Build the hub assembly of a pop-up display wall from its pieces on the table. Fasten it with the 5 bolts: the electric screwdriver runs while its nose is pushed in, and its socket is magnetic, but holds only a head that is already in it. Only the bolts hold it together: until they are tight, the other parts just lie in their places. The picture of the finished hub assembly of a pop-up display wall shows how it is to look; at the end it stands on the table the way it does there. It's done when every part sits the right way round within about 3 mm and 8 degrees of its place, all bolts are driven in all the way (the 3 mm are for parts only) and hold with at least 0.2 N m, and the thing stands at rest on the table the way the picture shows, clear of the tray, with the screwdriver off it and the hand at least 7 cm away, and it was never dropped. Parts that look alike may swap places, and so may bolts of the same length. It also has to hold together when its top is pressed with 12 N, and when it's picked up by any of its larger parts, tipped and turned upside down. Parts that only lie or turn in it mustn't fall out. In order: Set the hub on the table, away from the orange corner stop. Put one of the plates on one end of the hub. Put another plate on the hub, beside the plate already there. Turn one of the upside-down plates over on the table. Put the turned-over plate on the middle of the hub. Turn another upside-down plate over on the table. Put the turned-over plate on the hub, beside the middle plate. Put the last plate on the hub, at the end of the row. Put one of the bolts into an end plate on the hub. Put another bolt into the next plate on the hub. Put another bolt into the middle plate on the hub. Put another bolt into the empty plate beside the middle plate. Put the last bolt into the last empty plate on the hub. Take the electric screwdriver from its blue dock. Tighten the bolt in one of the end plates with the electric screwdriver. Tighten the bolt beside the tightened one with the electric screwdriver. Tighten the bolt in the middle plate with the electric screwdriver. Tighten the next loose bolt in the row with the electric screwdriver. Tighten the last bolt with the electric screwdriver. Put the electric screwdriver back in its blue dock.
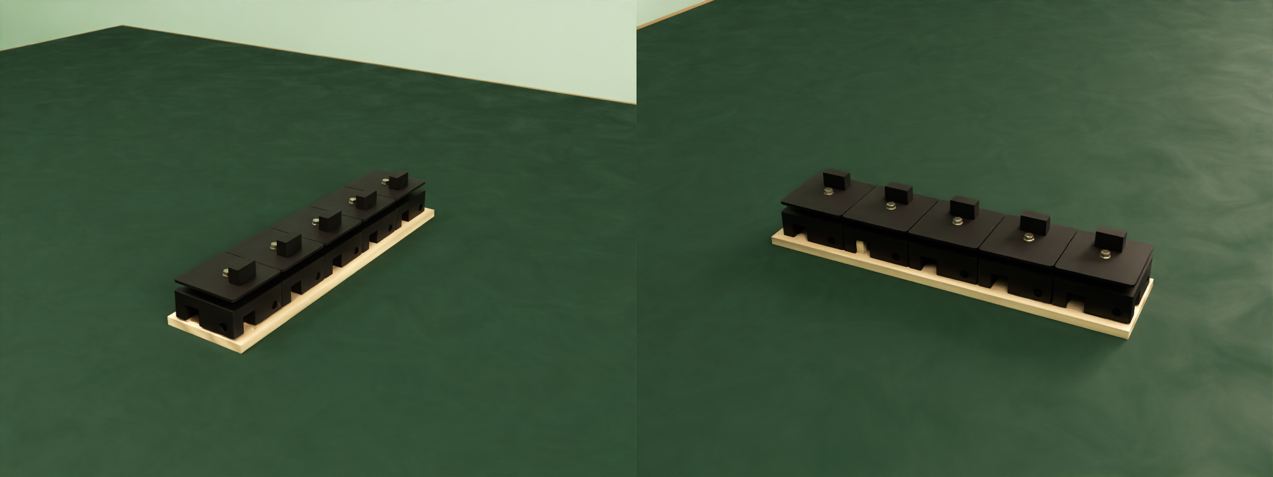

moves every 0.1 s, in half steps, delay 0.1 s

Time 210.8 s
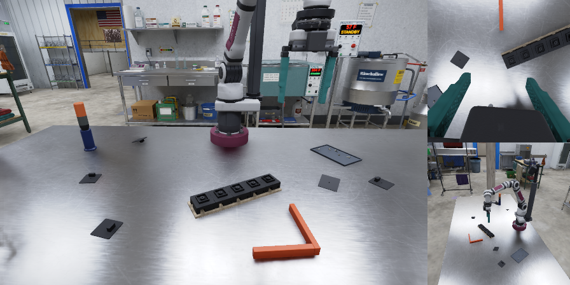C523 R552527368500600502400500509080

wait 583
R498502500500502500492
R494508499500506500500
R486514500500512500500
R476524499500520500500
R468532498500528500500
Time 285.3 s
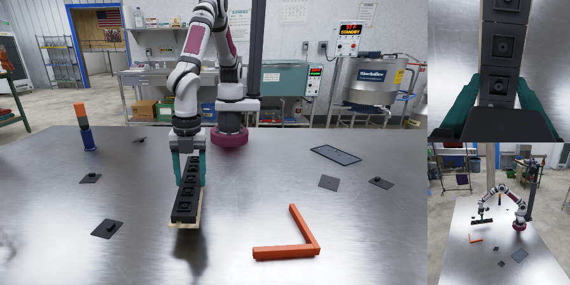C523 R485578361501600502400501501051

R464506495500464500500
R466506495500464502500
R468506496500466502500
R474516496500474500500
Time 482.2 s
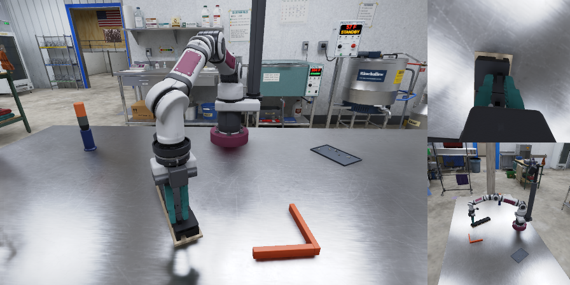C523 R482581335499600502408500462016

R563476541500470500500
R576484551502464500500
R583488556502462500500
R583490556502462498500
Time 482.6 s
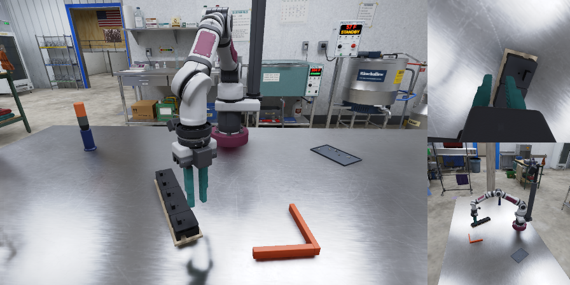C523 R494576342499600501417500444019

R583492556502460498500
R583494556502460498500
R583494554502460500500
R583492554502462500500
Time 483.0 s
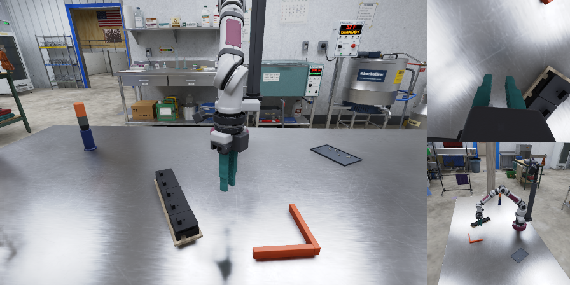C523 R512574354498600501436500423019

R581494554502462498500
R583496554502460498500
R583498554502460498500
R581500556502462498500
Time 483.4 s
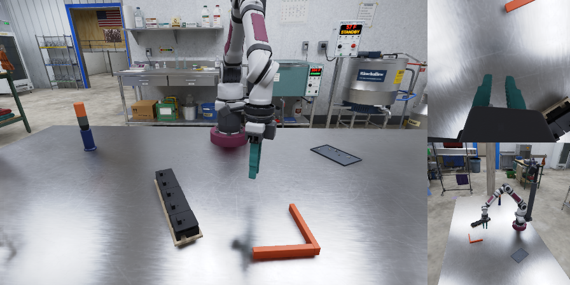C523 R530573365497600500461499408019

R583500558502462498500
R585500556502460498500
R585502554502460498500
R583504554502462498500
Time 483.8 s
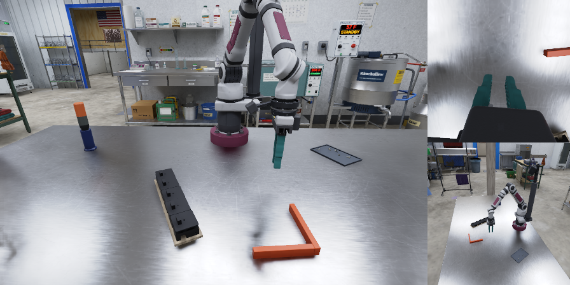C523 R551573378497600500492500400019

R581504554502462498500
R581506556502460498500
R583508556502460498500
R583508556502460498500
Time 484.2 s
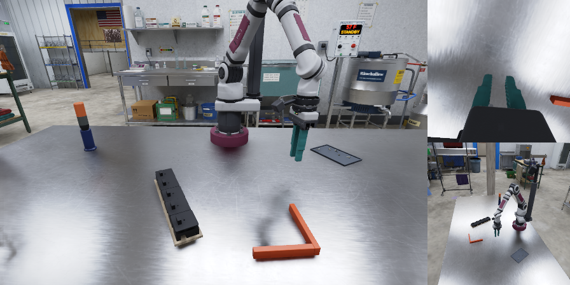C523 R566573388497600500517500401019

R581510558502462498500
R583512558502462498500
R583510556503460496500
R581510554503460496500
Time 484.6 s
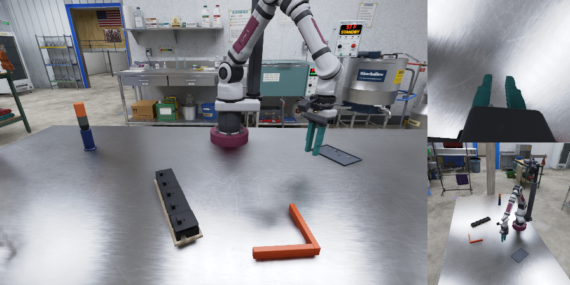C523 R586576402496600499548501412019

R582510552500462498500
R582514550500462498500
R586516550502460498500
R586516552502460498500
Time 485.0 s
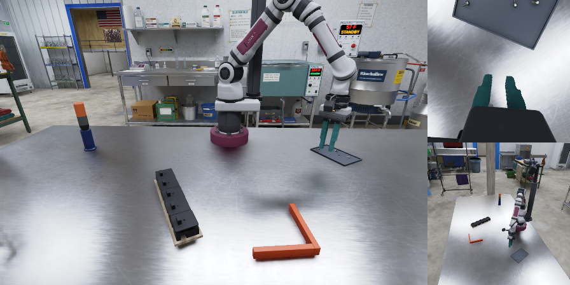C523 R601578411496600498568501427019

R578518551503464496500
R565526543501470496500
R548532531500478498500
R526536516
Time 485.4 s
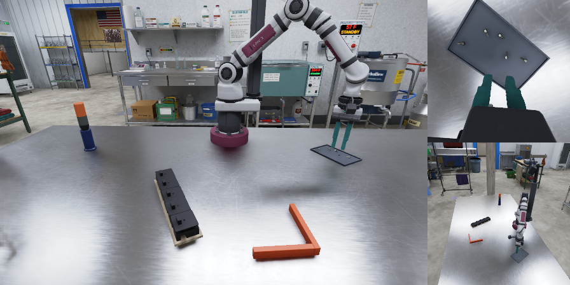C523 R618583422497600498586502448019

R507532505
R502520500
R502508500500498498500
hold
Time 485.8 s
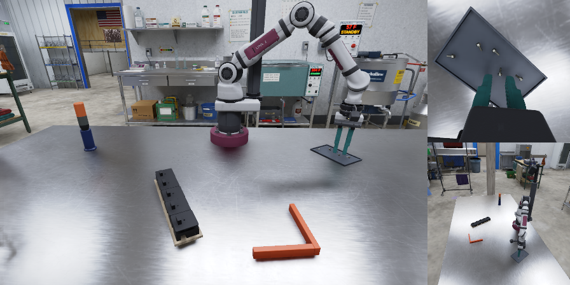C523 R620588424497600498587502451019

hold
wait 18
R500500500500500500494
R500500500500502500500
R500502500
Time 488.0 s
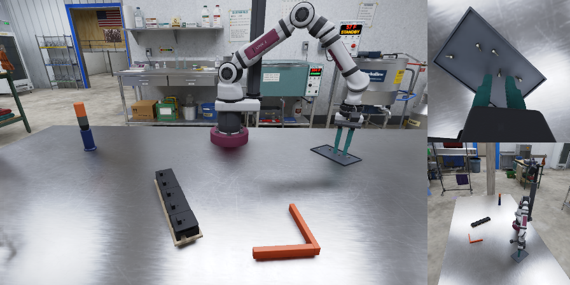C523 R620588424498600498587501451015

R500502500500504500500
R500504500500504500500
R500504500500504500500
R500506500
